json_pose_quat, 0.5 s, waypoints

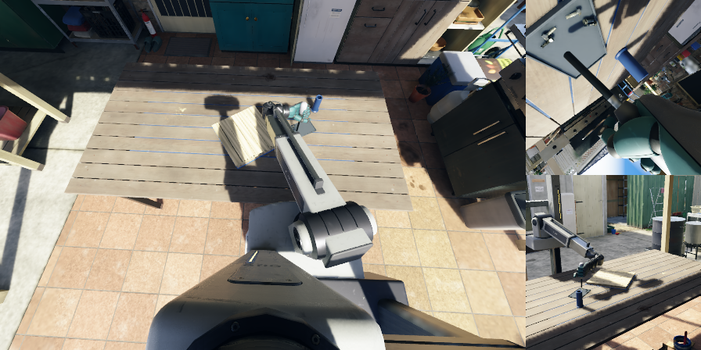R 614 -63 149, -46 -89 0, 85 -44 -29, 0, tips 35 65 102, 18 32 74, 5 29 74, -8 26 68, -19 27 69. Base. Camera 10 173 884, 36 1 -93, 3 -100 0
{"arm": {"position": [0.614, -0.063, 0.149], "rotation": [0.278, 0.543, 0.452, -0.651], "gripper": 0.000, "thumb": [0.035, 0.065, 0.102], "index": [0.018, 0.032, 0.074], "middle": [0.005, 0.029, 0.074], "ring": [-0.008, 0.026, 0.068], "little": [-0.019, 0.027, 0.069]}, "base": [0.000, 0.000, 0.000]}

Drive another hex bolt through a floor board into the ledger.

{"arm": {"position": [0.677, -0.056, 0.153], "rotation": [0.279, 0.334, 0.591, -0.679], "thumb": [0.034, 0.068, 0.100], "index": [0.020, 0.032, 0.074], "ring": [-0.009, 0.027, 0.055], "little": [-0.018, 0.027, 0.049]}}
